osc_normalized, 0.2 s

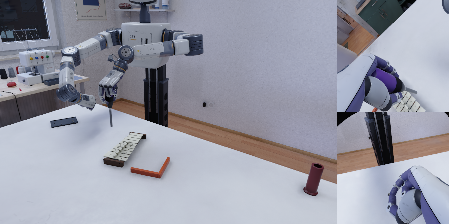R 456 -182 113, -47 -46 -76, -70 71 0, 0, tips 18 39 106, 19 51 108, 7 45 63, -10 43 56, -22 42 51. L 632 91 246, -1 0 -100, -93 36 1, 27, tips 15 -23 124, 24 -65 125, 6 -65 125, -10 -44 56, -22 -42 51. Base. Camera 1510 713 617, -87 -33 -38, -36 93 1

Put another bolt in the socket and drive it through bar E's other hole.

[0.007, 0.074, 0.017, -0.066, 0.075, -0.192, 1.00, 0.000, 0.000, 0.000, 0.000, 0.000, 0.000, 0.000, 0.000, 0.000, 0.000, 0.000, 0.000, 0.000, 0.000, 0.000, -0.059, -0.047, 0.046, 0.002, -0.001, -0.074, 0.76, 0.000, 0.000, 0.000, 0.000, 0.000, 0.000, 0.000, 0.000, 0.000, 0.000, 0.000, 0.000, 0.000, 0.000, 0.000, 0.000, 0.000, 0.000]
